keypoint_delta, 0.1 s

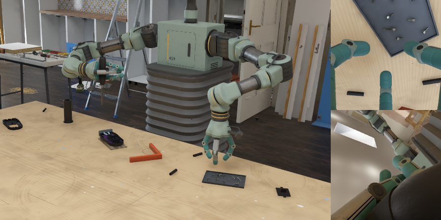R -195 398 1859, 93 0 -36, 36 0 93, 26, tips 0 27 135, 13 12 154, -17 9 156. L 207 624 1471, 0 100 0, -25 0 -97, 49, tips 0 35 144, 28 -16 145, -27 -16 144. Base. Camera 689, 1 29 96, 100 -3 0

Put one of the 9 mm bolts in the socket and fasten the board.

R500499500499501496502501504t500509492i502499501m501494499 L490534514500501505497501496t500499500i499501500m501501500 B500500500
